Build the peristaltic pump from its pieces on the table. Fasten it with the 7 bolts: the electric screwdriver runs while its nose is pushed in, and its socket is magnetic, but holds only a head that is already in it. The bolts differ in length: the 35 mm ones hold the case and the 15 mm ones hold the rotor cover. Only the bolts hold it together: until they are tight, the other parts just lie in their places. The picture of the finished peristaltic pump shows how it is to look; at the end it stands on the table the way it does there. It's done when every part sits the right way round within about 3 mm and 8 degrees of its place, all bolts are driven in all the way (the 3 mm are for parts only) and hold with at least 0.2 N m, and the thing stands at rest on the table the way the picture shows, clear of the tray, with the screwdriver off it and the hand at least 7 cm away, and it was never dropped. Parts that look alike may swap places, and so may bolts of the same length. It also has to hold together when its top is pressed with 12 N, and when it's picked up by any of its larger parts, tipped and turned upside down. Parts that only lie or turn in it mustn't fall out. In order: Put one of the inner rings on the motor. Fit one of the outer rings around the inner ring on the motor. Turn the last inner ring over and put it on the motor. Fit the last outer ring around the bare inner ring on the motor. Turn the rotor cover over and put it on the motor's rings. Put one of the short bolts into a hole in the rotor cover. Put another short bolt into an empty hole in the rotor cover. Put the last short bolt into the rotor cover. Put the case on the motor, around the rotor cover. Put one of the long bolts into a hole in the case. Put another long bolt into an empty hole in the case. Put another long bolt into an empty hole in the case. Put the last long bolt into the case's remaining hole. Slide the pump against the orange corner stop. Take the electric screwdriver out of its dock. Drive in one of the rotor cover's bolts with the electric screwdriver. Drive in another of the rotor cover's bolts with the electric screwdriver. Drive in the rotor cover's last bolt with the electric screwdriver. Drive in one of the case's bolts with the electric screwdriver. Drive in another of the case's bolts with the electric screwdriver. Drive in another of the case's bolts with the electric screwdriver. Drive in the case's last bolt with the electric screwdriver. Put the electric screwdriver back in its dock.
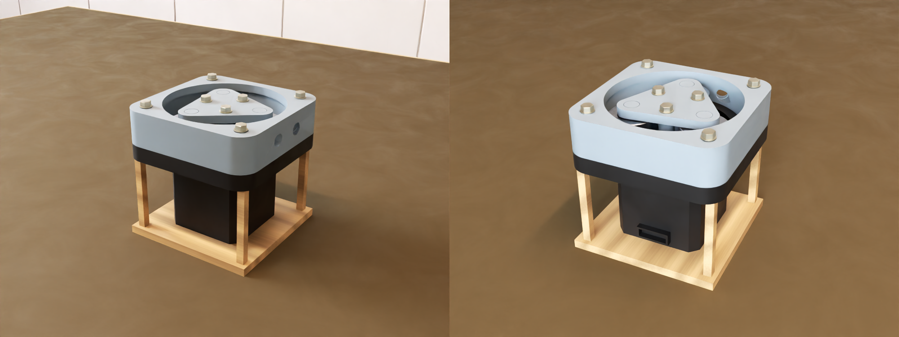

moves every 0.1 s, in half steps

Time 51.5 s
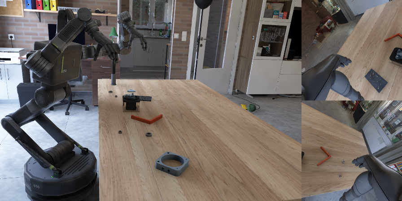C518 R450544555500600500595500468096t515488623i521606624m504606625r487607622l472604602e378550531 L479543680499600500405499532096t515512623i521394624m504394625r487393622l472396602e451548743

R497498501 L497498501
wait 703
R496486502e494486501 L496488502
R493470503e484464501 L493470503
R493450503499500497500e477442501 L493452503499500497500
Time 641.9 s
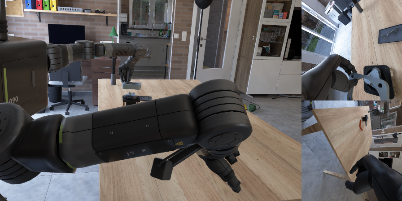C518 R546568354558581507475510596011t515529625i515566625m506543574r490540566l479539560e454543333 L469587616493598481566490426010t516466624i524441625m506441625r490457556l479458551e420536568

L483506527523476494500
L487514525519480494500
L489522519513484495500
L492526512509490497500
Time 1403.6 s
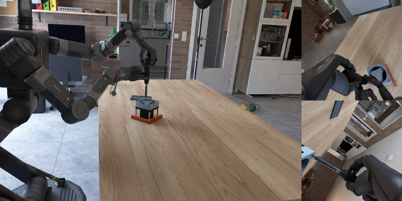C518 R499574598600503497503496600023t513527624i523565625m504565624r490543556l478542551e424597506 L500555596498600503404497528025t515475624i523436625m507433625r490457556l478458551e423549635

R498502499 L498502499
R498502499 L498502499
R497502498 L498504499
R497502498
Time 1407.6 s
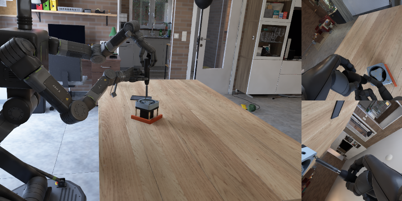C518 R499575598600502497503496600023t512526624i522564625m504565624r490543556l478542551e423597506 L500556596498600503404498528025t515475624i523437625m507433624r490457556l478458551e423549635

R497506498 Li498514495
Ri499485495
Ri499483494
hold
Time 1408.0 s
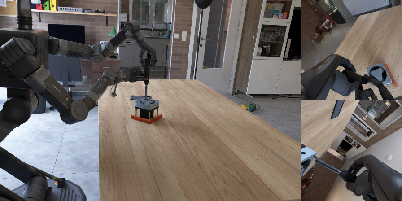C518 R498575598600502498503496600023t512527624i524564625m504565624r490543556l478542551e423597506 L500556596498600503404498528025t515475624i524437625m507433624r490457556l478458551e423549635

Rt508534486
Ri497483494 L498508499
R499508497m501481491 L500506500
hold
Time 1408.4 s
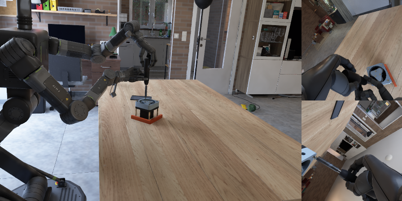C518 R499575598600502497503496600023t513527624i522564626m505565624r490543556l478542551e423598506 L500556596498600503404497528025t515475624i524437625m507433624r490457556l478458551e423550635

Rt507533487
R497506498
Rt508535486i499485494m500482491
Ri498483494
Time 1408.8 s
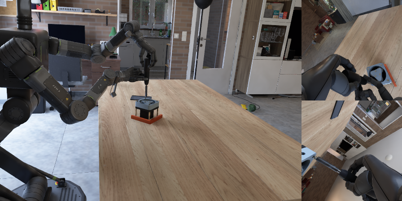C518 R499575598600502497503496600023t514526624i523564625m506565624r490543556l478542551e423597506 L500556596498600503404497528025t515475624i524437625m507433624r490457556l478458551e423549635

hold
Ri498484494
Rt506533487
hold
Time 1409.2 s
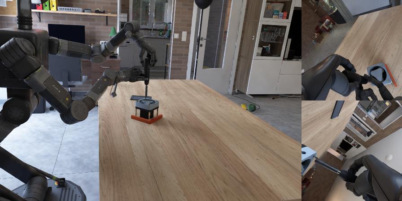C518 R499575597600502497503496600023t513526624i523563625m507564624r490543556l478542551e423597506 L500556596498600503404498528025t515475624i524437625m507433624r490457556l478458551e423550635

Rt508534486e460522523 Le513550443
hold
L498508499
Rt505533487i498482494
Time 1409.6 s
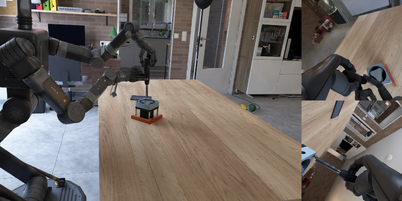C518 R499575597600502497503496600023t514526624i523564625m507564624r490543556l478542551e419600509 L500557596498600503404498528025t515475624i524438625m507433624r490457556l478458551e424556628

Ri498483494 Lm499516494
Rt508535486i498485495
Lm499518493
Ri498483494
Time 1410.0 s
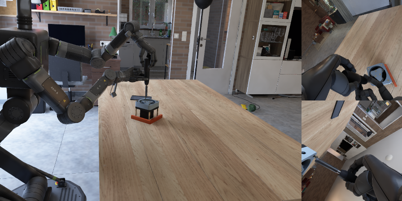C518 R499575598600502497503496600023t514526624i523564625m507564624r490543556l478542551e419600509 L500557596498600503404498528025t515475624i524437625m507433624r490457556l478458551e424556628

hold
R501508498
Lm498517493
hold
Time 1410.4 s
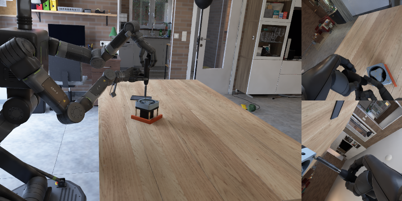C518 R498575598600502498502496600023t515527624i523565625m507565624r490543556l478542551e418600509 L500557596498600503404497528025t515475624i524437625m506433624r490457556l478458551e424556628

hold
hold
Li498513496
R501506498i498485495 L500508500
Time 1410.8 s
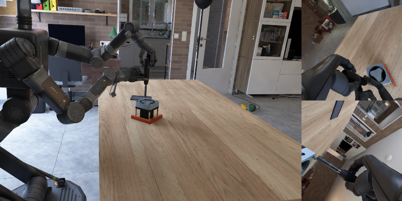C518 R498575598600502498502496600023t515526624i523564625m507564624r490543556l478542551e418600509 L500557596498600503404497528025t515475624i524438625m505433624r490456556l478458551e424556628

hold
R498508496
Rm498483492
L499506502
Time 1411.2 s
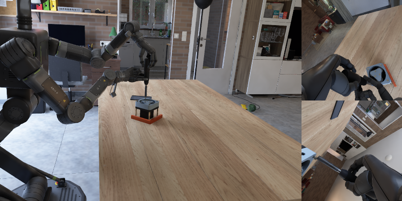C518 R499575598600502498502496600023t514527624i522565626m506565624r490543556l478542551e419600509 L500557596498600503404497528024t515475624i524438625m505433624r490456556l478458551e424556628

Rm499482491 Lm500518493
L500506500
Ri499484494
R501508496i499483494 L501508503
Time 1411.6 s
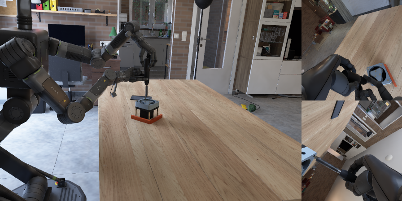C518 R499575598600502498503496600023t514526624i523564625m507565624r490543556l478542551e419600509 L500557596499600503404498528024t515475624i524438625m506433624r490456556l478458551e424556628

hold
hold
L501506503t502467487
Lt502466487m500517493
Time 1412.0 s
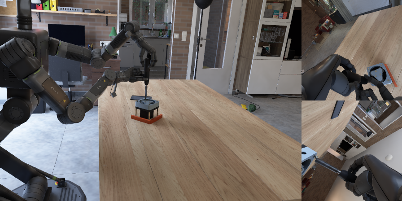C518 R498575598600502498502496600023t514526624i523564625m507565624r490543556l478542551e419600509 L500557596498600503404498528024t515475624i524438625m506433625r490456556l478458551e424556628

hold
L500508500
hold
hold
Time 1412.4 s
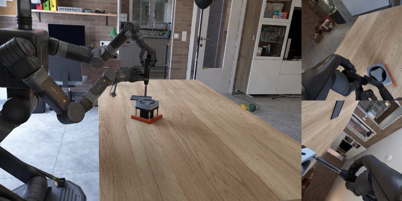C518 R498575598600502498502496600023t515527624i523565626m507565624r490543556l478542551e418600509 L500557596498600503404497528024t515475624i524438625m507433625r490456556l478458551e424556628

hold
hold
hold
Ri498485495m498482492
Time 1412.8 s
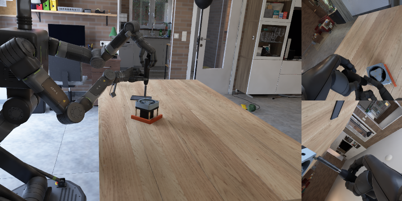C518 R498575598600502498502496600023t515527624i523565626m507565624r490543556l478542551e418600509 L500557596498600503404497528024t515475624i524438625m507433625r490456556l478458551e424556628

Ri498483494
hold
Ri498484494 L498506499
R502508497
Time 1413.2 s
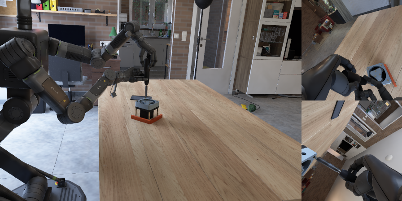C518 R499575598600502497503496600023t514527624i523564625m505565624r490543556l478542551e419600509 L500557596498600503404497528024t515475624i524439625m507433624r490456556l478458551e424556628

hold
hold
hold
Ri499482494
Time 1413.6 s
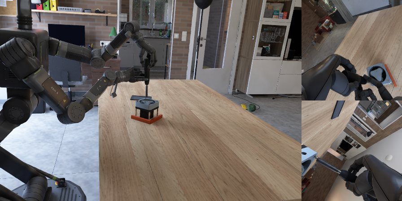C518 R499575598600502497503496600023t513526624i523564625m505565624r490543556l478542551e419600509 L500557596498600503404498528024t515475624i524439625m507433624r490456556l478458551e424556628

Ri499483494 L500508500
Ri498485495
Ri498483494 L501506503
hold
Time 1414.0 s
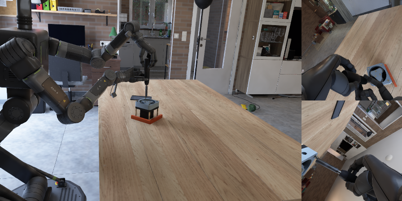C518 R499575598600502498503496600023t513526624i523564625m505565624r490543556l478542551e419600509 L500557596498600503404498528024t515475624i524439625m507433624r490456556l478458551e424556628

R497508498i498484495
hold
Ri498483494
Li498511496
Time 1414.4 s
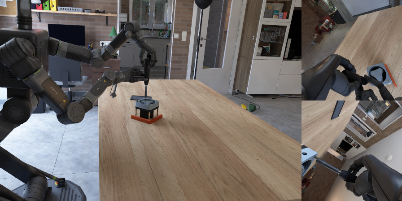C518 R498575598600502498502496600023t513526624i523564625m505565624r490543556l478542551e418600509 L500557596498600503404497528024t516475624i524439625m507433624r490456556l478458551e424556628

L498508499
L501508503
R501508496
hold
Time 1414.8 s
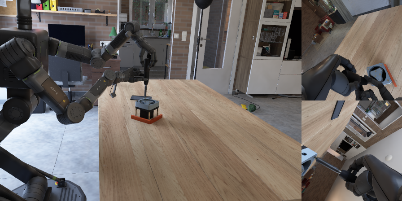C518 R498575598600502498502496600023t514526624i524564625m505565624r490543556l478542551e418600509 L500557596498600503404497528024t516475624i524439625m507433624r490456556l478458551e424556628

hold
hold
Ri497483494
Ri497485495e488508506 Le505522472
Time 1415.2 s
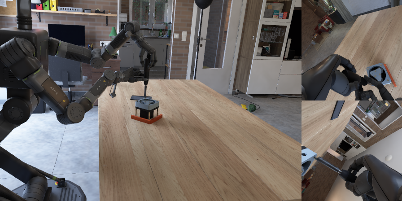C518 R498575598600502498502496600023t514526624i524564625m505565624r490543556l478542551e418600509 L500557596498600503404497528024t516475624i524439625m507433624r490456556l478458551e424556628

Ri497484494
R502508494i498482494
Ri498483494
Ri498484495
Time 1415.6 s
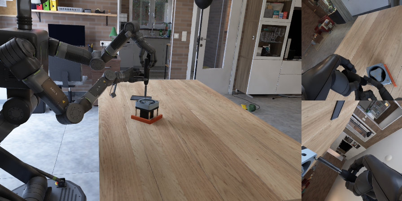C518 R498575598600502498502496600023t515527624i523565626m505565624r490543556l478542551e417601510 L500557596498600503404497528024t516475624i524439625m507433624r490456556l478458551e425558625

Ri498482494
R498510496
Ri498485494
Ri498484494
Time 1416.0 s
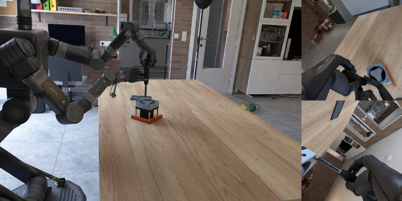C518 R498575598600502498502496600023t514527624i523565626m505565624r490543556l478542551e417601510 L500557596498600503404497528024t516475624i524439625m507433624r490456556l478458551e425558625

Lt501466487
R499508494
R497508498
hold
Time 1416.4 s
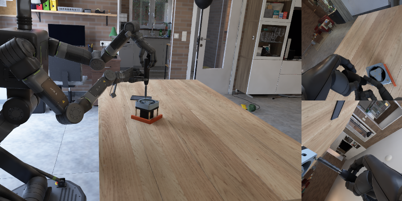C518 R498576598600502498502496600023t514527624i523565625m505565624r490543556l478542551e417601510 L500557596498600503404497528024t516475624i524439625m507433624r490456556l478458551e425558625

hold
Rt507534486
Ri498485495m501483492
Ri498484494m501482492 Lr500501500
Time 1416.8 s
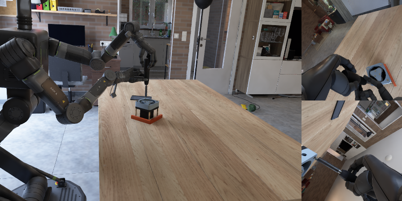C518 R499576598600502498502496600023t514527624i523565625m506565624r490543556l478542551e417601510 L500557596498600503404497528024t516475624i524439625m507433624r490456556l478458551e425558625

Rt506534486i498483494
hold
R502510497
hold
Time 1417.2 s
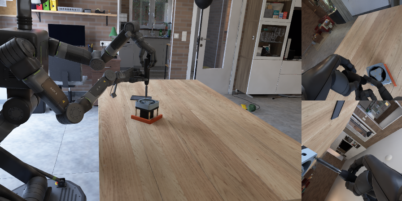C518 R499576598600502498502496600023t514527624i523564625m507565624r490543556l478542551e417601510 L500557596498600503404497528024t516475624i524439625m507433624r490457556l478458551e425558625

hold
hold
R505508496
Ri498482494
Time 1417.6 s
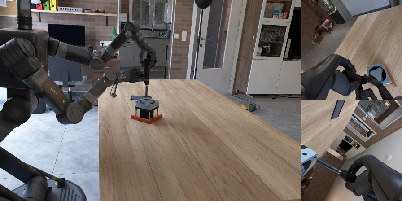C518 R499576598600502498502496600023t514526624i523564625m507565624r490543556l478542551e417601510 L500557596498600503404498528024t516474624i524439625m507433624r490456556l478458551e425558625

Ri498484494 L500508500
R501508498
Ri498483494 Lt500466487i498510497
hold
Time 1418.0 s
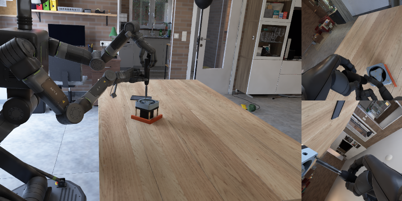C518 R498576598600502498502496600023t514526624i523564625m507564624r490543556l478542551e417601510 L500557596498600503404498528023t517474624i524439625m507433624r490456556l478458551e425558625

Rt507535486i498485495
R504510498
Ri498483494 L503506502
hold
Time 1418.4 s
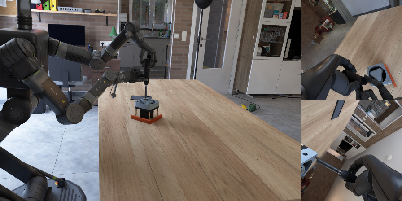C518 R498576598600502498502496600023t514526624i523564625m507565624r490543556l478542551e417601510 L500557596498600503404497528023t516474624i524439625m507433625r490456556l478458551e425558625

Ri499485495 Li497510496
R503508495i499483494
Ri498483494 Lm498518492
hold
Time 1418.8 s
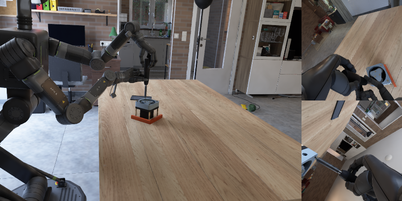C518 R498576598600502498502496600023t514526624i524564625m507565624r490543556l478542551e417601510 L500557596498600503404497528023t517474624i524439625m507433625r490456556l478458551e425558625

Lt499467486
R503510495
L501506503
R498508499t508535485i499485495 Lt498467487
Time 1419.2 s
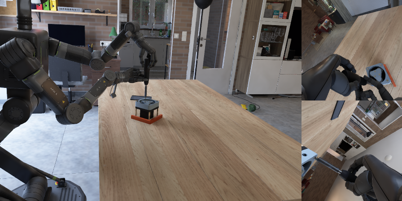C518 R498576598600502498502496600023t514527624i523564625m507565624r490543556l478542551e417601510 L500557596498600503404497528023t516474624i523439625m506433624r490456555l478458551e425558625

hold
hold
hold
hold
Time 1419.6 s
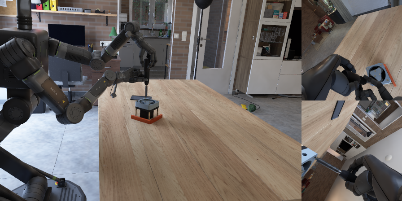C518 R498576598600502498502496600023t515527624i524564625m507565624r490543556l478542551e417601510 L500557596498600503404497528023t516474624i523439625m506433624r490456555l478458551e425558625

hold
Lt498467487e501512488
hold
Rt507535486
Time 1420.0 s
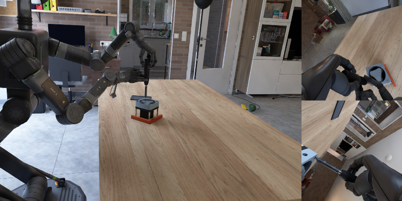C518 R498576598600502498502496600023t515527624i524564625m507565624r490543556l478542551e417601510 L500557596498600502404497528023t516474624i523439625m506433624r490456556l478458551e425559623

L501508503
L501508503i499509497
R499510497 Lt497467487
hold
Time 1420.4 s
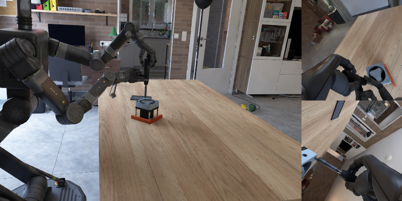C518 R498576598600502498502496600023t515527624i524564625m507565624r490543556l478542551e417601510 L500557596498600503404497528023t516474624i524439625m506433624r490456556l478458551e425559623

Li498509497
hold
hold
hold
